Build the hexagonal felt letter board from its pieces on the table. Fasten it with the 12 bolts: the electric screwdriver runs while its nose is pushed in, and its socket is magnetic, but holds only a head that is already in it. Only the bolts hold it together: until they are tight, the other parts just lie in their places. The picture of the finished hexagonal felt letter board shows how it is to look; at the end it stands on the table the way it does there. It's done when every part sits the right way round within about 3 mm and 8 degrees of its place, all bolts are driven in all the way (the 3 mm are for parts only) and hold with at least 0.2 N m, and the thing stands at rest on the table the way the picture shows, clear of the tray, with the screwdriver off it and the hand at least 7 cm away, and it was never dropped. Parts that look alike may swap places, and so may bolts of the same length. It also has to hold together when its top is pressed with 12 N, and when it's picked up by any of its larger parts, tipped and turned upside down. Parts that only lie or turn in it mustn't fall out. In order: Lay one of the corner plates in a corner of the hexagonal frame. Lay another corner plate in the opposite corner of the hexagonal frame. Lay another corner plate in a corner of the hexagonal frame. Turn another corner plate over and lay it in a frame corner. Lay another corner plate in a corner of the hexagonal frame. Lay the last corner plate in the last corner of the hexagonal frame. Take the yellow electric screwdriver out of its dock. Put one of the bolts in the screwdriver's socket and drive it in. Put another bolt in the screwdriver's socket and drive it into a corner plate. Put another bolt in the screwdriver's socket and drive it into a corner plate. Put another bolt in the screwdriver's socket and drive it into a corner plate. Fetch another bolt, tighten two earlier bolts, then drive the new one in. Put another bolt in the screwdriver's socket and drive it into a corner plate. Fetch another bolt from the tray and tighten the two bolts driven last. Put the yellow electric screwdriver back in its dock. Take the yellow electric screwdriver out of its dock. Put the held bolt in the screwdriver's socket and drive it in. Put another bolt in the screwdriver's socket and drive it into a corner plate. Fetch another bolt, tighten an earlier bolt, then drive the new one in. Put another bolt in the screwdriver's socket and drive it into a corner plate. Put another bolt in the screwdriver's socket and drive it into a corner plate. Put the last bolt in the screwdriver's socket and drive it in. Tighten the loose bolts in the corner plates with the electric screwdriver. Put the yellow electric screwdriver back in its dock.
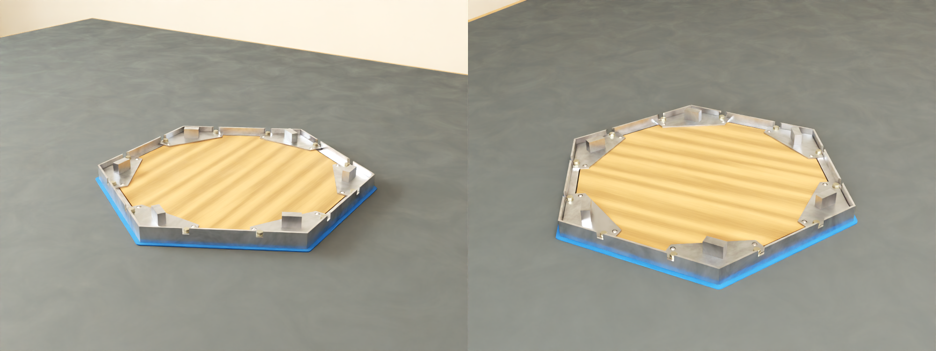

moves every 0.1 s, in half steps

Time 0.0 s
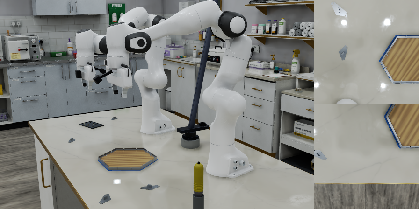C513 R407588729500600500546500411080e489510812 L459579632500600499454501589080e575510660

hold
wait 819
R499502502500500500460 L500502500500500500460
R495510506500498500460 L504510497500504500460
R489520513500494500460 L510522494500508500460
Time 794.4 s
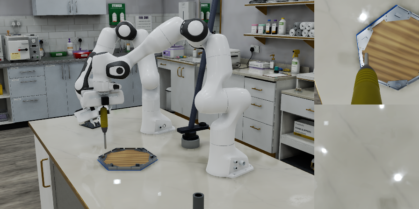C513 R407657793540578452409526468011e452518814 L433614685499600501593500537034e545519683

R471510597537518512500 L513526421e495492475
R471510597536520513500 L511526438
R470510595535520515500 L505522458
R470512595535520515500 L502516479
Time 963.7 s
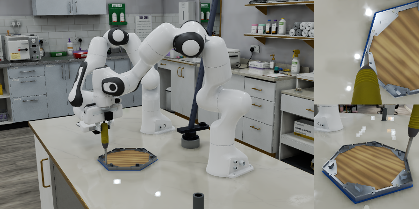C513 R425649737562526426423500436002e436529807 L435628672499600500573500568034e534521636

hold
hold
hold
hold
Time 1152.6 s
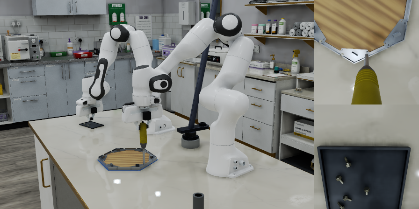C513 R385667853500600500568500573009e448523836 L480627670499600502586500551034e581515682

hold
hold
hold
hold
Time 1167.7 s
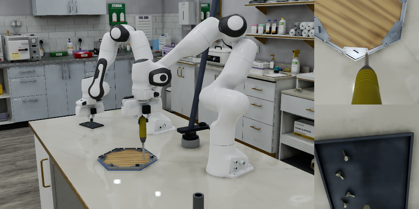C513 R387667849503600497577500564002e448523836 L480620671499600502586500552034e587517685

R524480429486558479500
R531484412486566475500
R532486404487570469500
R533486403487572464500
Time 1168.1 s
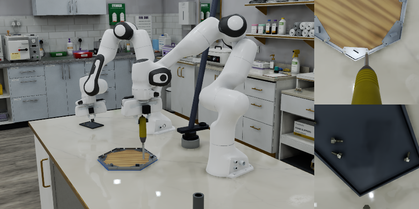C513 R393663831516597482597488519002e452519829 L480620671499600502586500552034e587517685

R533486403490572462500
R534488401492570458500
R534488401496568455500
R531486402497566452500
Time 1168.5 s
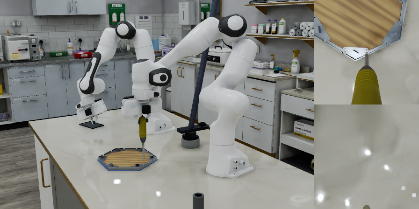C513 R401660810530589465585459468002e453518823 L480620671499600502586500552034e587517685

R531486403501564449500
R532486402502562447500
R532486402504560444500
R531486403507556441500
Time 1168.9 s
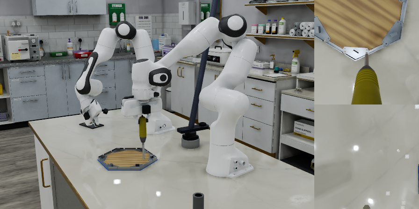C513 R407657789542575450539435435002e451519820 L480620671499600502586500552034e587517685

R531486403508552439500
R529486403512550437500
R529486403514548433500
R531486403514544431500
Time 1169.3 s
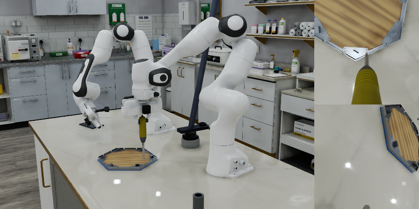C513 R414654767553558438478438424002e446521817 L480620671499600502586500552034e587517685

R531486403515540429500
R532486404518534428500
R531486411519530431500e464526491
R529488420517524439500
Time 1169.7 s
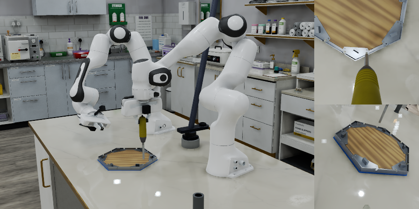C513 R421651747560538429434474430002e439526814 L480620671499600502586500552034e587517685

R522490437512518450500
R517492457508512466500
R509496478505508480500
R503500490502502492500
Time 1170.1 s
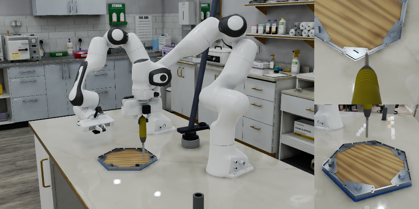C513 R425649737561526426423499436002e435529812 L480620671499600502586500552034e587517685

R501502498499500497500
R500500500
hold
hold
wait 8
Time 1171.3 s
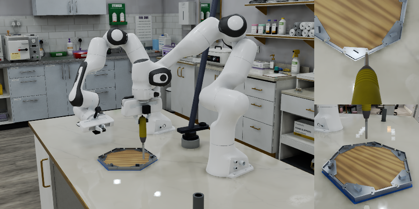C513 R425649737562525426423500436002e434530812 L480620671499600502586500552034e587517685

hold
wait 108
L500498500500498500500
L500498500500496500500
L500498500500496500500
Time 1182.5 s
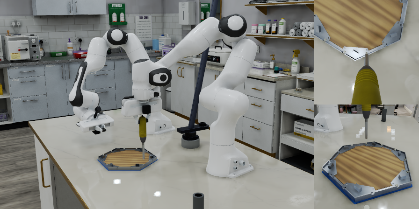C513 R425649737562525426423500436002e434530812 L480620671499600502585500553034e587517685

L498498499500496500500
L497498501500496500500
hold
hold
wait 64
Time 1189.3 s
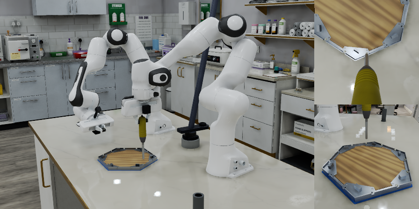C513 R425649737562525426423500436002e434530812 L480620671499600502584500555034e586517685

L501502498
L504510497
L504516496
L501518498
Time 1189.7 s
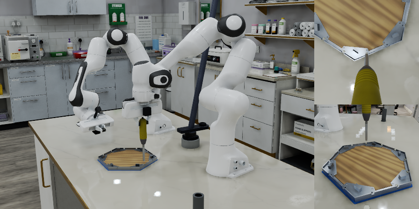C513 R425649737562525426423500436002e434530812 L480623670499600502584500555034e585517684

L500516500
L500514500
L500510500
L502508501
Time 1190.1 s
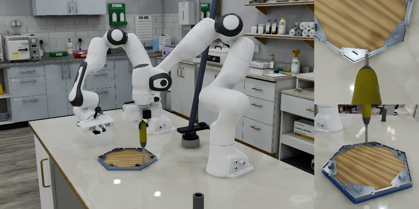C513 R425649737562525426423500436002e434530812 L480626670499600502584500555034e582516683

L500504500
L500502500
L500502500
hold
L500504500
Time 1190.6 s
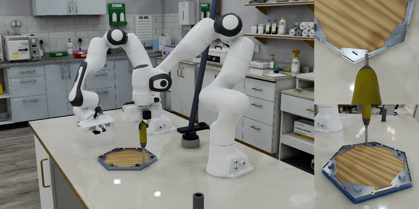C513 R425649737562525426423500436002e434530812 L480626670499600502584500555034e582515683

hold
L500506500
hold
hold
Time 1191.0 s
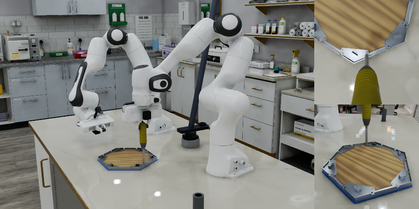C513 R425649737562525426423500436002e434530812 L480627670499600502584500555034e581515682

hold
hold
hold
hold
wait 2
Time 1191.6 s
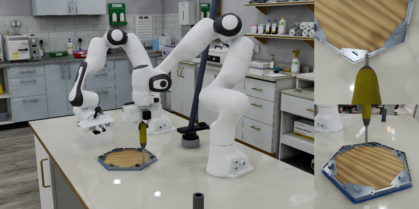C513 R425649737562525426423500436002e434530812 L480627670499600502584500555034e581515682

hold
hold
hold
hold
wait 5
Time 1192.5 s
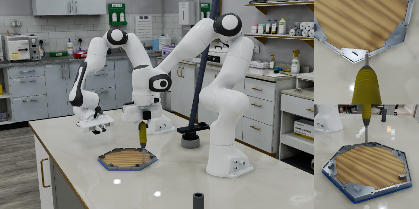C513 R425649737562525426423500436002e434530812 L480627670499600502584500555034e581515682

hold
hold
hold
hold
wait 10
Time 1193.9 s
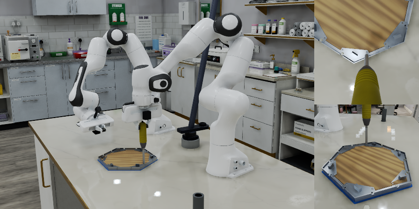C513 R425649737562525426423500436002e434530812 L480627670499600502584500555034e581515682

hold
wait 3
L502506501
L502510501
hold
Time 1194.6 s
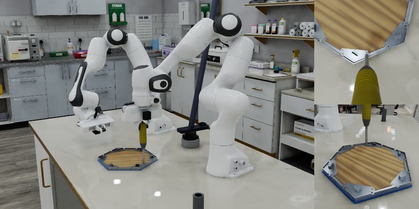C513 R425649737562525426423500436002e434530812 L480627671499600502584500555034e581515682

L501502498
L501498498
L500502500
hold
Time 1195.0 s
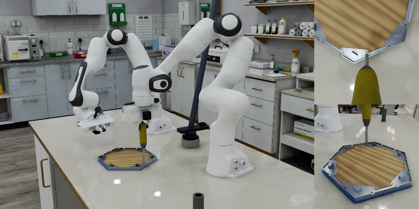C513 R425649737562525426423500436002e434530812 L480627670499600501584500555034e581515682

hold
hold
hold
hold
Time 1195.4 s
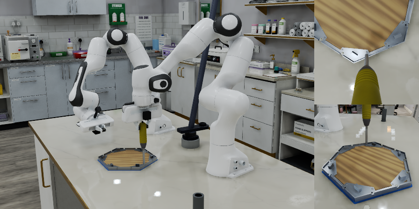C513 R425649737562525426423500436002e434530812 L480627670499600501584500555034e581515682

hold
hold
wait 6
L501496503
L501494503
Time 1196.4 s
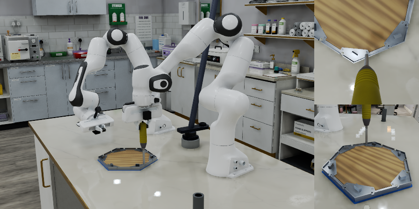C513 R425649737562525426423500436002e434530812 L480627670499600501584500555034e581515682

L499494502
hold
L498498499
L500500500
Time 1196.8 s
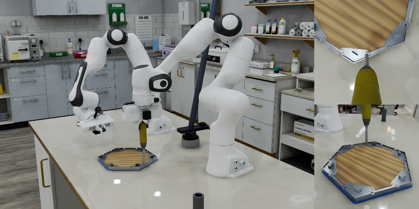C513 R425649737562525426423500436002e434530812 L480627670499600501584500555034e582515683

hold
L499500502
hold
L499502502
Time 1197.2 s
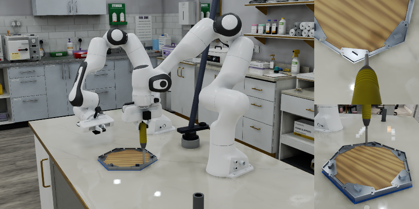C513 R425649737562525426423500436002e434530812 L480627670499600501584500555034e581515682

hold
L500504500
hold
hold
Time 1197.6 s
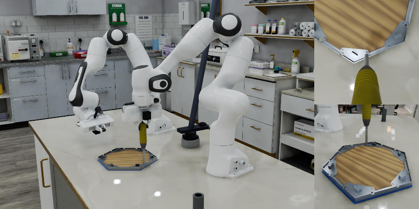C513 R425649737562525426423500436002e434530812 L480627670499600501584500555034e581515682

hold
hold
hold
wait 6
L500506500e496500503
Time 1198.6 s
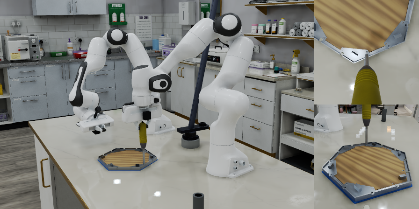C513 R425649737562525426423500436002e434530812 L480627670499600501584500555034e581515682

L502512501
hold
L500504500
L500500500
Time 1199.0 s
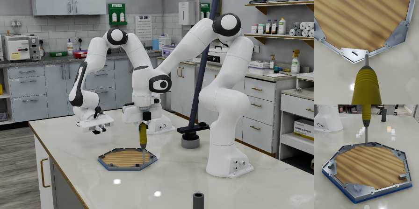C513 R425649737562525426423500436002e434530812 L480628671499600501584500555034e581515683

L500498500
L502498501
hold
L500500500
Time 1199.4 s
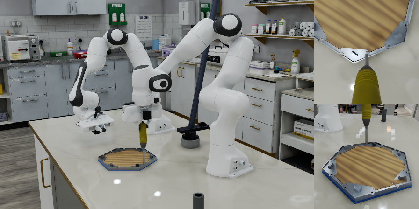C513 R425649737562525425423500436002e434530812 L480627671499600501584500555034e581515683

hold
hold
hold
hold
